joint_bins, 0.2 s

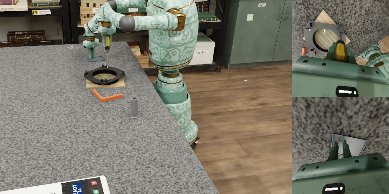R joints 90 39 -105 88 106 -81 131, 525 -227 24, -1 1 -100, -84 -55 0, 15. L joints 103 18 -92 100 127 -107 55, 455 29 199, 0 0 -100, -88 -47 0, 29. Torso joints 278. Base. Camera 816 2150 975, -25 -84 -47, -96 27 4

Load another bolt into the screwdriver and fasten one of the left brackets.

128 128 128 128 128 128 128 34 128 127 128 127 128 128 128 44 128 128 128 128
